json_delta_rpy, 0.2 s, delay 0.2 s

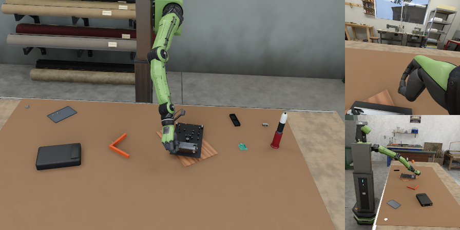R 112 -850 842, 40 -29 -87, -32 -93 16, 0, tips 18 39 106, 19 52 108, 7 45 63, -10 44 55. Base. Camera 52 -2021 1953, 2 80 -60, 100 1 4

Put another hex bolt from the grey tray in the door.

{"arm": {"position": {"x": -10.1, "y": 13.4, "z": 5.4}, "rotation": {"roll": 6.4, "pitch": 0.2, "yaw": 4.5}}}
